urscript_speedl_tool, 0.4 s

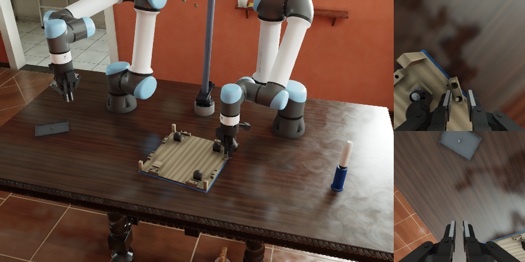R -508 799 1431, 0 100 0, 70 0 71, 11. L 134 1022 1363, 1 100 1, 43 0 -90, 25. Camera 1075, 0 56 83, 100 -1 0

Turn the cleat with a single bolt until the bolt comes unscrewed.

speedl(in_tool([0.000, 0.000, 0.000, 0.00, 0.00, 0.00]), a=5) # right
rq_move(222) # right
speedl(in_tool([0.001, -0.001, 0.026, 0.00, 0.00, 0.00]), a=5) # left
rq_move(181) # left
